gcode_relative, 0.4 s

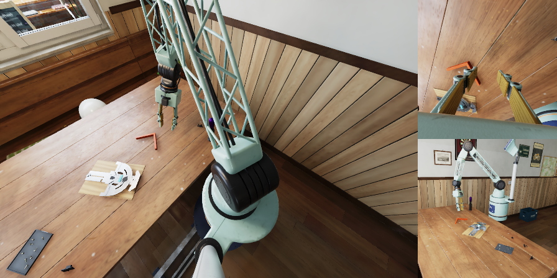R 590 -105 868, 2 35 -94, -88 -44 -17, 65. Base. Head -50 57. Camera 24 156 1571, 35 -42 -84, -77 -64 0

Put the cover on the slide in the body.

G91 G1 X-22.2 Y-89.0 Z-3.8 A2.9 B1.2 C-22.3 S64.5
